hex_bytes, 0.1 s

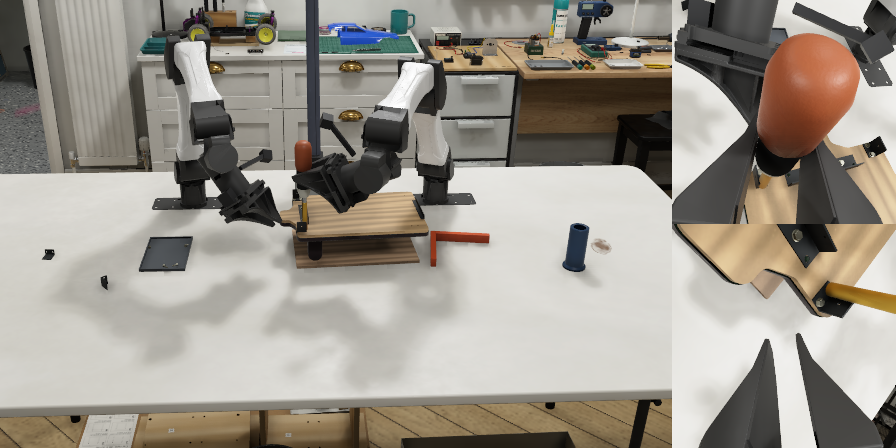R -125 730 1496, 57 80 -19, 74 -60 -30, 17. L -69 622 1483, -85 45 28, 29 -5 96, 29. Camera 835, 0 44 90, 100 0 0

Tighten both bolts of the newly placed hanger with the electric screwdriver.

800800800800800800C247E17F58117F57FC7EDBE5
